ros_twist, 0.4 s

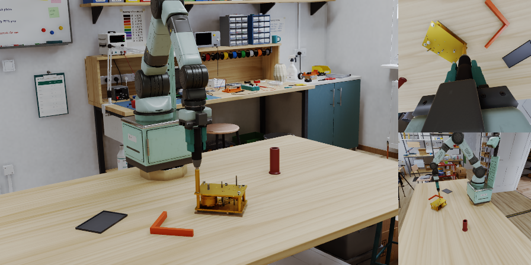R 447 -113 226, -1 0 -100, 0 -100 0, 33. Camera 1736 -913 624, -82 52 -23, 54 84 -4

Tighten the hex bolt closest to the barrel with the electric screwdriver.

twist: {linear: {x: 0.000, y: 0.000, z: -0.003}, angular: {x: 0.00, y: 0.00, z: 0.00}}
gripper: {position: 0.000}
